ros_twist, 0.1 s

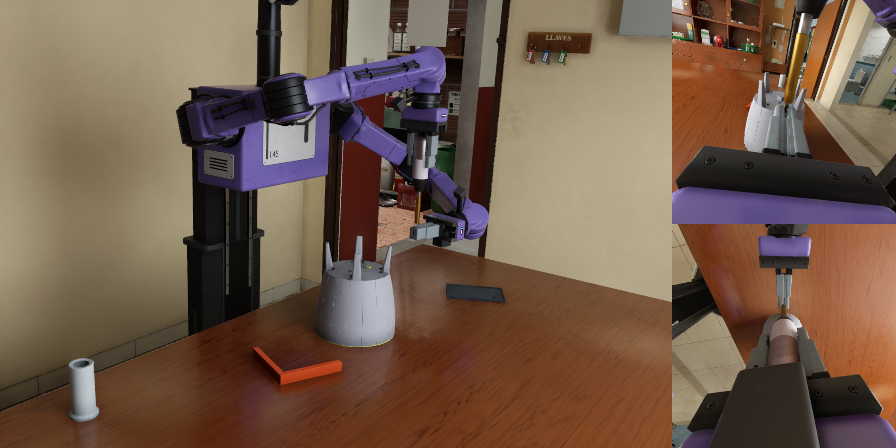R 499 37 367, 0 0 -100, 100 2 0, 35. L 500 40 196, -18 -98 1, -98 18 0, 3. Base. Camera 1288 -1297 619, -59 77 -26, 79 62 4

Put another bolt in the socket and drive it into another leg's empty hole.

right_twist: {linear: {x: 0.000, y: 0.000, z: 0.000}, angular: {x: 0.00, y: 0.00, z: 0.00}}
right_gripper: {position: 0.025}
left_twist: {linear: {x: 0.000, y: 0.000, z: 0.000}, angular: {x: 0.00, y: 0.00, z: 0.00}}
left_gripper: {position: 0.005}
cmd_vel: {linear: {x: 0.000, y: 0.000}, angular: {z: 0.00}}
